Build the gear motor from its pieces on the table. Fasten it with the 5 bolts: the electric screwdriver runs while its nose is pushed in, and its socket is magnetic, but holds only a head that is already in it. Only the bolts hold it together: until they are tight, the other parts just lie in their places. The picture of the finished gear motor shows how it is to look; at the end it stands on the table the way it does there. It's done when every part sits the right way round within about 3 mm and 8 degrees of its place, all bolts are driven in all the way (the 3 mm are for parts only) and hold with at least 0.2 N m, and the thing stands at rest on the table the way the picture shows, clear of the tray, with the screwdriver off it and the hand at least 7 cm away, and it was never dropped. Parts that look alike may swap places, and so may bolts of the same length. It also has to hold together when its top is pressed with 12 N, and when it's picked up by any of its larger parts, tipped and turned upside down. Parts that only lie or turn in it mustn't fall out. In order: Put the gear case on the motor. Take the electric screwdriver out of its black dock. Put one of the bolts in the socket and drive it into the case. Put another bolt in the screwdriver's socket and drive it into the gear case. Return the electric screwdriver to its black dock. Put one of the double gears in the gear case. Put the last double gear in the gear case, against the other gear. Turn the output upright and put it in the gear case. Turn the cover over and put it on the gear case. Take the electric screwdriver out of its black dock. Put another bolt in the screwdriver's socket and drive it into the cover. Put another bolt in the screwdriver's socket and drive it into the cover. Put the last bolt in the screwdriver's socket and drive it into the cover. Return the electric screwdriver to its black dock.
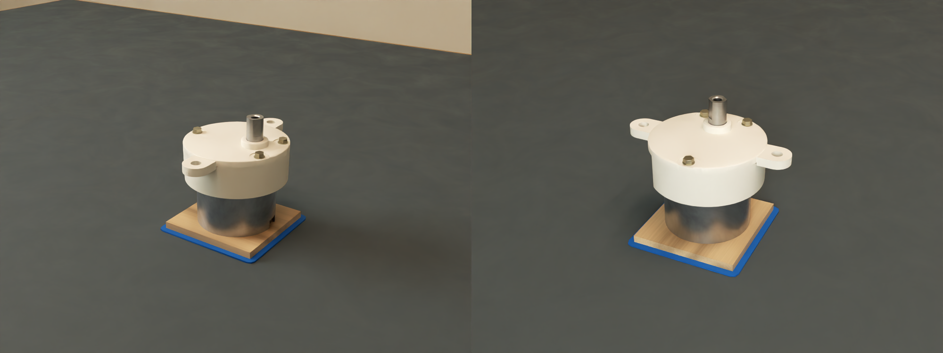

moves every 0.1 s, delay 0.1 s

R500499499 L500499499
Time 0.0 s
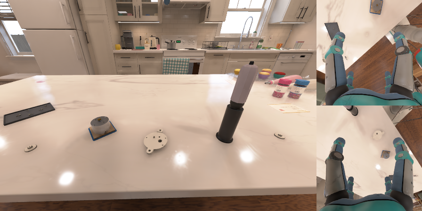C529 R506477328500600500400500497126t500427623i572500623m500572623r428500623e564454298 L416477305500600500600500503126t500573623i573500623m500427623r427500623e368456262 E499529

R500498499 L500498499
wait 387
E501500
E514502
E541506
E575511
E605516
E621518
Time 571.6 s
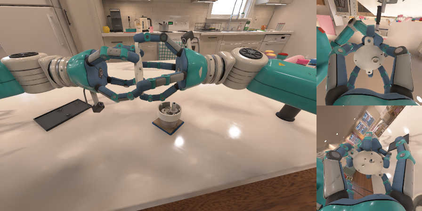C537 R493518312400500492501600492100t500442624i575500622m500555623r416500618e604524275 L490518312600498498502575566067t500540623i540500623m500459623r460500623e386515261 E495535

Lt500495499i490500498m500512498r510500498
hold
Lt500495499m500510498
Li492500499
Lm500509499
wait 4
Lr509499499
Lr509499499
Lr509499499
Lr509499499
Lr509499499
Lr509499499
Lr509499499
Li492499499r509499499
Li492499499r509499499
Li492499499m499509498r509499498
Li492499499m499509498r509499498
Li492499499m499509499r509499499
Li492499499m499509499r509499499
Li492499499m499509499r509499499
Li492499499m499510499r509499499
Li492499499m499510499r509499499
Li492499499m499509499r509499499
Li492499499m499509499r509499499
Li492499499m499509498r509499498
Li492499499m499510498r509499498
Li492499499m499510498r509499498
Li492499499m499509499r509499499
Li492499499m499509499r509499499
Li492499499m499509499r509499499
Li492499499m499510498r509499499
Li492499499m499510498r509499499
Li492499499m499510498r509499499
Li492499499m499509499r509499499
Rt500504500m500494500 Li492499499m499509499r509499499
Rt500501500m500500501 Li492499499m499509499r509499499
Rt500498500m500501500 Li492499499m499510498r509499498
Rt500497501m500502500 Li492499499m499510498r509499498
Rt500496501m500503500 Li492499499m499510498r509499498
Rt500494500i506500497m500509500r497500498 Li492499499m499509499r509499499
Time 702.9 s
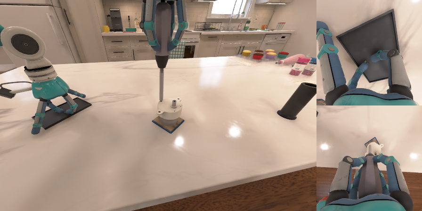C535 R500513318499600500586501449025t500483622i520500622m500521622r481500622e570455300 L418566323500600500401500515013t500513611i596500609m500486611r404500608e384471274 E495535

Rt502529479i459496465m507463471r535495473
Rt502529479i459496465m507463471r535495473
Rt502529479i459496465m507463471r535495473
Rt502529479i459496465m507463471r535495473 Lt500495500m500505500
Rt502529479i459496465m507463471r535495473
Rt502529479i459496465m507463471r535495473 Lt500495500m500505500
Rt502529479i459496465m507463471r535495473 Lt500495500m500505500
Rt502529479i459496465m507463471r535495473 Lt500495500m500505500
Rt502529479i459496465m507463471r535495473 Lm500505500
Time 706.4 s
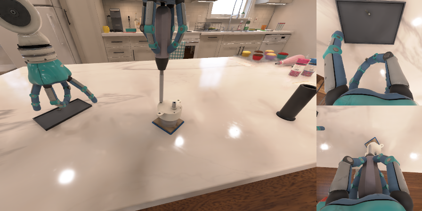C537 R502508326499600500586501449025t500483622i520500622m500521622r481500622e573450307 L432547325500600500479500598000t500504611i575500622m500494611r424500622e386459281 E495535

Rt502529479i459496465m507463471r535495473 L511494494500534500500e504496502
Rt502529479i459496465m507463471r535495473 L511493494501534500500
Rt502529479i459496465m507463471r535495473 L511493493500534500500
Rt502529479i459496465m507463471r535495473 L511492494500534500500
R500498499t502529479i459496465m507463471r535495473 L511495492500534500500
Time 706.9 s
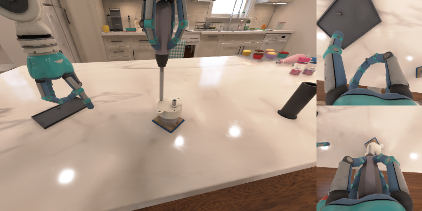C536 R499512318499600500586501449025t500483622i520500622m500521622r481500622e570455300 L436548314500600500547500588000t500504611i576500622m500494611r424500622e385461274 E495535

Rt502529479i459496465m507463471r535495473 L511495493500534500500
Rt502529479i459496465m507463471r535495473 L511494493500534500500e505496503
Rt502529479i459496465m507463471r535495473 L511494493500534500500
Rt502529479i459496465m507463471r535495473 L512494493501534500500
R500497499t502529479i459496465m507463471r535495473 L512495493500534500500t500494495
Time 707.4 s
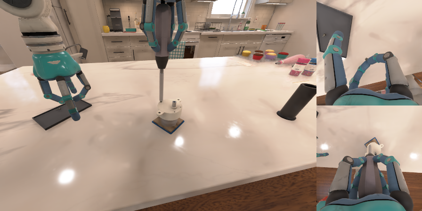C535 R500513318499600500586501449025t500483622i520500622m500521622r481500622e570456300 L441547311500600500587500549000t500504611i576500622m500494611r424500622e387461275 E495535

R500491499t502529479i459496465m507463471r535495473 L511494494500534500500
R500485499t502529479i459496465m507463471r535495473 L511493493500534500500
R501480498t502529479i459496465m507463471r535495473 L511493493500534500500
R503479498499500502500t502529479i459496465m507463471r535495473 L511493493500534500500m500511491e506496503
R507480500498500507500t502530479i459496465m507463471r535495473 L511494493500534499500
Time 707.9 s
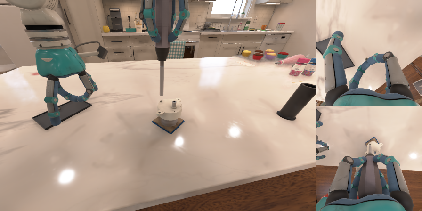C535 R500508318498600500586501449025t500483622i520500622m500521622r481500622e570453299 L447544308500600499599500487000t500504611i576500622m500494611r424500622e389461277 E495535

R510483501496500510500t502529479i459496464m507463471r535495473 L511494493500534499500
R512486502496500511500t502529479i458496464m507463471r535495473 L511494494500534500500
R512489501496500512500t502529479i459496465m507463471r535495473 L511493494500534500500
R513490501495500512500t502530479i459496465m507463471r535495473 L511493493500534500500
R513490501495500512500t502530479i459496465m507463471r535495473 L511494493500534500500e507496503
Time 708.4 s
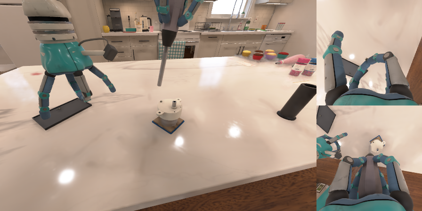C536 R505501319479598493585514449025t500483622i520500622m500521622r481500622e582454298 L453541305500600499571499430000t500504611i576500622m500494611r424500622e392460278 E495535

R512490501496500512500t502529479i459496465m507463471r535495473 L511494494500534500500
R512490501496500512500t502529479i459496464m507463471r535495472 L511493494500534500500
R512489501495500512500t502529479i459496465m507463471r535495473 L511493494500534500500
R513489501495500513500t502530479i459496465m507463471r535495473 L511494494501532498500
R513490501496500513500t502530479i459496465m507463471r535495473 L510495495502528494500
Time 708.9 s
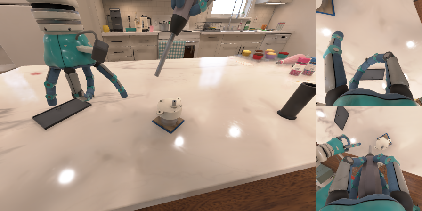C535 R511496320458589485580529447025t500483622i520500622m500521622r481500622e595459295 L459538302500600499516499401000t500504611i576500622m500494611r424500622e395458280 E495535

R513491500496500512500t502529479i459496465m507463471r535495473 L508496496502520490500
R512491500495500512500t502529479i459496465m507463471r535495473 L506497497502510485500
R512492501495500512500t502529479i459496465m507463471r535495473 L504498498502503482500
R510492501496500512500t502530479i459496465m507463471r535495473 L503499499502500481500e474510485
R507494500496500512500t502530479i459496465m507463471r535495473 L502499500502500481500
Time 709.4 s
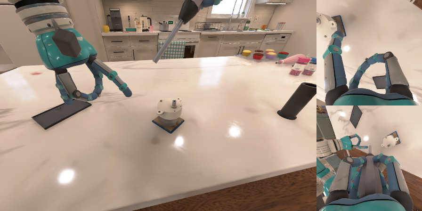C535 R517492321438576478571542444025t500483622i520500622m500521622r481500622e606466291 L464537301524597502492504400000t500504611i576500622m500494611r424500622e388462276 E495535

R503498497496500512500t502529479i459496465m507463471r535495473 L503499500502500481500
R498505496496500510500t502529479i459496465m507463471r535495473 L503501499501500482500
R491506495497499507500t502530479i459496465m507463471r535495473 L504499500501500482500
R487507493t502530479i459496465m507463471r535495473 L503499500501500484500
R488507494500500501500t502529479i459496465m507463471r535495473 L502499500501499488500
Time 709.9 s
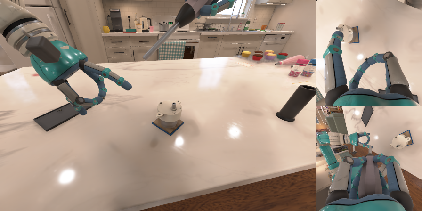C537 R518490327427562473564550441025t500483622i520500622m500521622r482500622e613469296 L469533309555583504494509401000t500504611i576500622m500494611r424500622e379466275 E495535

R493506496t502529479i459496465m507463471r535495473 L502498500501499491500
R497502497t502530479i459496465m507463471r535495473 L501498499501500495500
Rt502530478i459496465m507463471r535495473
Rt502530479i459496465m507463471r535495473
Rt502529479i459496465m507463471r535495473
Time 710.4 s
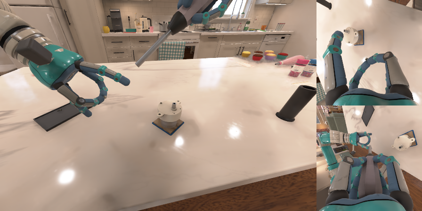C537 R516492326426562473564550441025t500483622i520500622m500521622r482500622e612471297 L470533309564577505495511401000t500504611i576500622m500494611r424500622e375471272 E495535

Rt502529479i459496465m507463471r535495473
Rt502530479i459496465m507463471r535495473
Rt502530478i459496465m507463471r535495473
Rt502530479i459496465m507463471r535495473
Rt502529479i459496465m507463471r535495473
Rt502529479i459496465m507463471r535495473
Rt502530479i459496465m507463471r535495473
Rt502530478i459496465m507463471r535495473
Rt502530479i459496465m507463471r535495473
Rt502529479i459496465m507463471r535495473
Rt502529479i459496465m507463471r535495473
Rt502530479i459496465m507463471r535495473
Rt502530478i459496465m507463471r535495473
Rt502530479i459496465m507463471r535495473
Rt502529479i459496465m507463471r535495473
Rt502529479i459496465m507463471r535495473
Rt502530479i459496465m507463471r535495473
Rt502530478i459496465m507463471r535495473
Rt502530479i459496465m507463471r535495473
Rt502529479i459496465m507463471r535495473
Rt502529479i459496465m507463471r535495473
Rt502530479i459496465m507463471r535495473
Rt502530478i459496465m507463471r535495473
Rt502530479i459496465m507463471r535495473
Rt502529479i459496465m507463471r535495473
Rt502529479i459496465m507463471r535495473
Rt502530479i459496465m507463471r535495473
Rt502530478i459496465m507463471r535495473
Rt502530479i459496465m507463471r535495473
Rt502529479i459496465m507463471r535495473
Rt502529479i459496465m507463471r535495473
Rt502530479i459496465m507463471r535495473
Rt502530478i459496465m507463471r535495473
Rt502530479i459496465m507463471r535495473
Rt502529479i459496465m507463471r535495473
Rt502529479i459496465m507463471r535495473
Rt502530479i459496465m507463471r535495473
Rt502530478i459496465m507463471r535495473
Rt502530479i459496465m507463471r535495473
Rt502529479i459496465m507463471r535495473
Rt502529479i459496465m507463471r535495473
Rt502530479i459496465m507463471r535495473
Rt502530478i459496465m507463471r535495473
Rt502530479i459496465m507463471r535495473
Rt502529479i459496465m507463471r535495473
Rt502529479i459496465m507463471r535495473
Rt502530479i459496465m507463471r535495473
Rt502530478i459496465m507463471r535495473
Rt502530479i459496465m507463471r535495473
Rt502529479i459496465m507463471r535495473
Rt502529479i459496465m507463471r535495473 Lt500494496
Rt502530478i459496465m507463471r535495473
Rt502530478i459496465m507463471r535495473
Rt502530479i459496465m507463471r535495473
Rt502529479i459496465m507463471r535495473
Rt502529479i459496465m507463471r535495473
Rt502530478i459496465m507463471r535495473
Rt502530478i459496465m507463471r535495473
Rt502530479i459496465m507463471r535495473
Rt502529479i459496465m507463471r535495473
Rt502529479i459496465m507463471r535495473
Rt502530478i459496465m507463471r535495473
Rt502530478i459496465m507463471r535495473
Rt502530479i459496465m507463471r535495473
Rt502529479i459496465m507463471r535495473
Rt502529479i459496465m507463471r535495473
Rt502530478i459496465m507463471r535495473
Rt502530478i459496465m507463471r535495473
Rt502530479i459496465m507463471r535495473
Rt502529479i459496465m507463471r535495473
R499499499498502500500t502529479i459496465m507463471r535495473
R495503498494505498500t502530478i459496465m507463471r535495473
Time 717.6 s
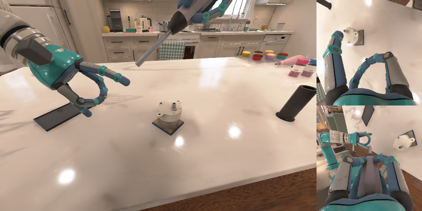C537 R515492326426562473563550441025t500483622i520500622m500521622r481500622e612471297 L470533309564577505495511401000t500504611i576500622m500494611r424500622e375471272 E495535

R490508496490508496500t502530478i459496465m507463471r535495473
R484512494486512494500t502529479i459496465m507463471r535495473
R481516493483515493500t502529479i459496465m507463471r535495473
R479518493483515494500t502530479i459496465m507463471r535495473
R479517493486512495500t502530479i459495465m507463471r535495473
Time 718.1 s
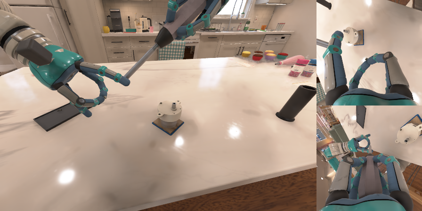C537 R507501323426562473551524417025t500483622i520500622m500521622r481500622e607472300 L470533309564577505495511401000t500504611i576500622m500494611r424500622e375471272 E495535

R483514494493506497500t502529479i459495465m507463471r535495473
R486510495498502499500t502529479i459495465m507463471r535495473
R489507495t502530479i459495465m507463471r535495473
R492505496t502530478i459495465m507463471r535495473
Rt502529479i459495465m507463471r535495473
